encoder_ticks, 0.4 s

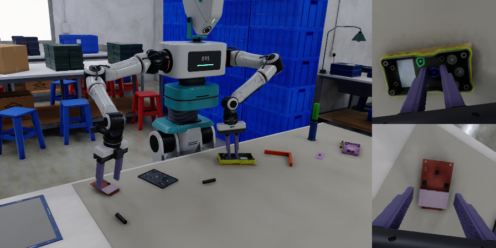R joints 44 80 -65 79 -98 79 157, 333 -594 804, -19 -7 -98, -37 93 0, 78. L joints 92 4 -124 101 -103 61 -109, 380 12 789, 13 5 -99, -50 -86 -11, 24. Torso joints 388. Base. Camera 1413 -984 1401, -78 54 -31, 56 83 3
2550,2963,1306,2952,933,2948,3837,78,3096,2095,638,3198,879,2740,810,24,388,0,0,2048

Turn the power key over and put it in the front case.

2548,2960,1305,2948,933,2944,3836,78,3094,2086,629,3192,878,2731,814,21,391,0,0,2048
